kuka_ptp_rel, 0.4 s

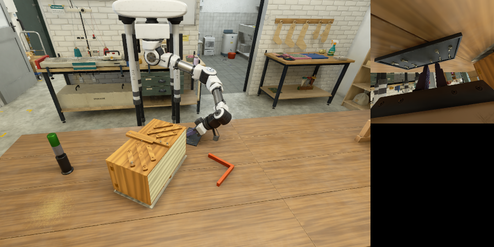R joints -69 76 98 75 -121 -102 -63, 656 160 791, -43 -61 -67, 82 -57 0, 15. Torso joints 629. Base. Camera 1471 -5 1380, -83 14 -54, 16 99 2

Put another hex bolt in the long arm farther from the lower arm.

PTP_REL {A1 0.35, A2 -0.10, A3 0.14, A4 -0.35, A5 0.27, A6 -0.31, A7 0.67}
GRIP(22.2)
